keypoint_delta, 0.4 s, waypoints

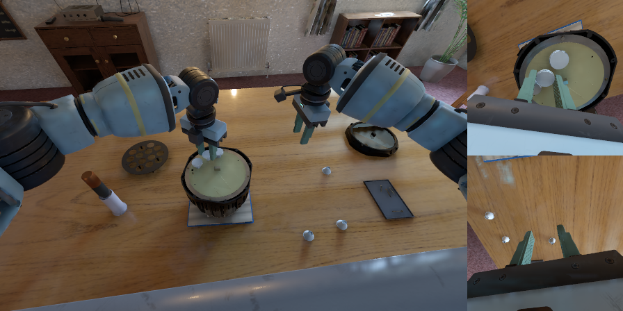R 201 407 438, 1 100 0, -19 0 98, 42. L -77 434 387, 0 100 0, 87 0 -49, 31. Base. Camera 628, 0 75 66, 100 0 0

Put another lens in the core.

R500500500500500500500500500 L500503500473500515526501485 B500500500
